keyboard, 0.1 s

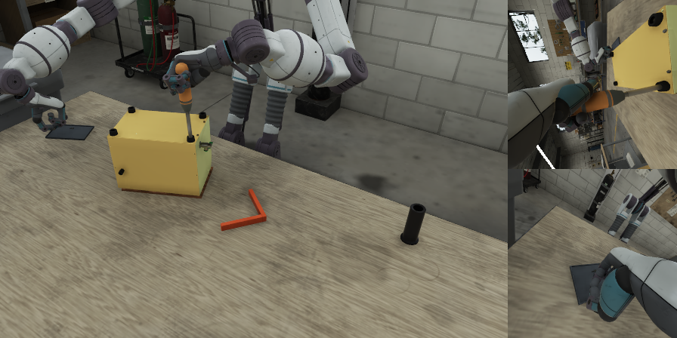R -729 828 1392, -5 100 -5, 74 7 67, 0, tips 24 49 133, 28 65 134, 9 56 79. L -221 497 1004, -61 47 -64, 74 4 -67, 0, tips 85 -118 98, 31 -39 87, 7 -40 73. Base. Camera 856, 0 58 81, 100 0 0

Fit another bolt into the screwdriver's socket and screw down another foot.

-
